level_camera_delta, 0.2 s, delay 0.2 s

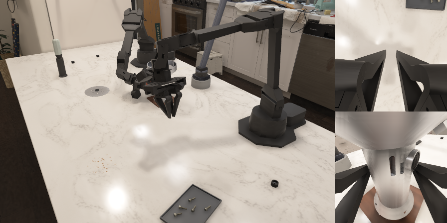R -28 481 1098, 95 13 -30, -30 1 -95, 60. L 9 405 698, 13 96 -25, -66 -11 -74, 16. Camera 565, 0 49 87, 100 0 0

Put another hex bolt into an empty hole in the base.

R500500500500500500496 L507531414491485475501
